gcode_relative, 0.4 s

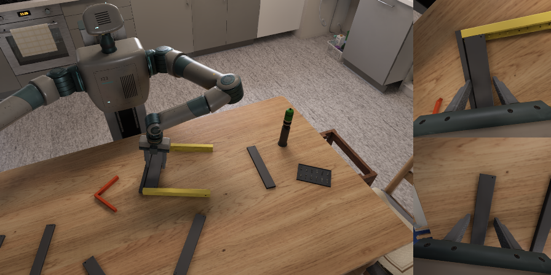R 660 -646 20, -1 0 -100, 32 95 0, 70. L 447 55 35, -5 -10 -99, 42 90 -11, 63. Base. Camera 1378 -40 1114, -66 25 -71, 37 93 -2

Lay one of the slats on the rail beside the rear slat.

T1 G91 G1 X-0.2 Y0.3 Z-0.3 A-0.2 B0.0 C-0.3 S33.5
